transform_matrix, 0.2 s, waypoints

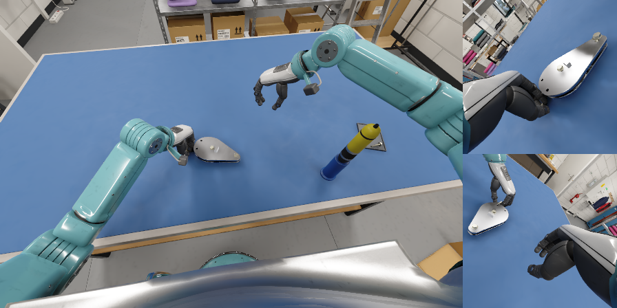R 572 -182 892, 0 0 -100, 63 77 0, 30, tips 15 24 124, 21 69 126, 4 69 126. L 512 86 775, 0 0 -100, -90 44 0, 5, tips 15 -36 124, 21 -55 126, 4 -56 126. Base. Head -8 58. Camera 157 -10 1295, 52 -7 -85, -14 -99 0
right matrix: -0.775 0.632 0.004 0.572 0.632 0.775 0.002 -0.182 -0.002 0.004 -1.000 0.892; gripper: 0.030; thumb: 0.015 0.024 0.124; index: 0.021 0.069 0.126; middle: 0.004 0.069 0.126
left matrix: -0.441 -0.897 0.000 0.512 -0.897 0.441 0.000 0.086 0.000 0.000 -1.000 0.775; gripper: 0.005; thumb: 0.015 -0.036 0.124; index: 0.021 -0.055 0.126; middle: 0.004 -0.056 0.126
base: 0.000 0.000 0.000
head: -0.141 1.013

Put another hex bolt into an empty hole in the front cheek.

right matrix: -0.775 0.632 0.004 0.573 0.632 0.775 0.003 -0.182 -0.001 0.004 -1.000 0.892
left matrix: -0.441 -0.897 0.002 0.512 -0.897 0.441 -0.001 0.087 0.000 -0.002 -1.000 0.778; gripper: 0.000; thumb: 0.015 -0.040 0.123; index: 0.020 -0.053 0.125; middle: 0.004 -0.053 0.125
